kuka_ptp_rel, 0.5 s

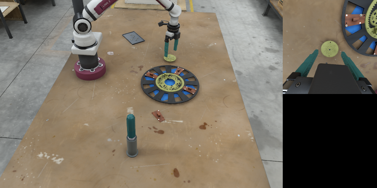R joints -21 50 83 -15 56 42, 446 166 813, 0 0 -100, -59 -80 0, 80. Camera 385 -996 1563, -7 72 -69, 100 10 0

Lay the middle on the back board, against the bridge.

PTP_REL {A1 -0.11, A2 3.98, A3 -0.08, A4 1.33, A5 -4.64, A6 1.51}
